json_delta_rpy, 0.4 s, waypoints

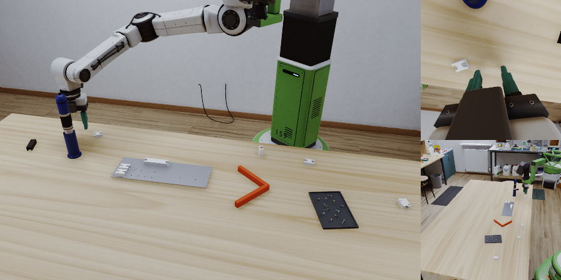R 829 -332 38, 0 0 -100, 85 -52 0, 44. Base. Camera 1232 904 721, -55 -64 -53, -76 65 0

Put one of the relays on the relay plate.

{"arm": {"position": {"x": -3.2, "y": 4.4, "z": 6.0}, "rotation": {"roll": -0.4, "pitch": 0.3, "yaw": 0.8}}, "base": {"forward": 0.2, "left": -0.1, "turn_left": 0.0}}
